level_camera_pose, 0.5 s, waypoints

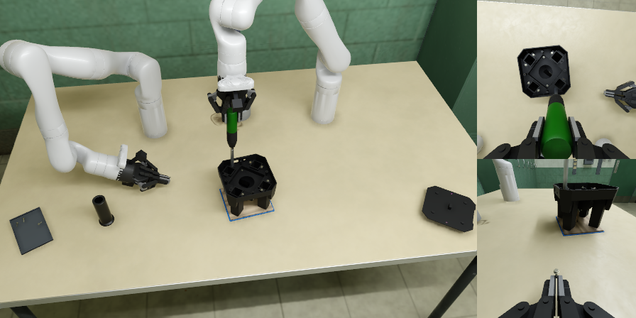R -259 1068 909, 88 47 10, 11 0 -99, 2. L -24 791 912, -2 100 -1, -99 -2 -17, 31. Camera 1121, 0 73 68, 100 1 0
R435767477588547510511500401002 L494698478498600499401498483031

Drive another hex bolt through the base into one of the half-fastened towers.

R435767477588547510511500401000 L494696478498600499401498483021
